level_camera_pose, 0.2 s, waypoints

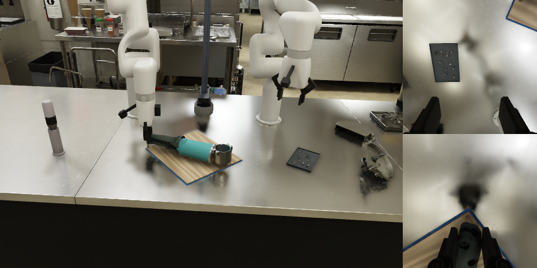R -202 598 1090, 0 100 0, -5 0 100, 30. L 338 415 1052, 0 100 0, -84 0 55, 70. Camera 674, 1 48 88, 100 -3 0
R450649523500600500495500600030 L585604513500600500416500555070

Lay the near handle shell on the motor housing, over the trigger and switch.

R449650523500600500493500600000
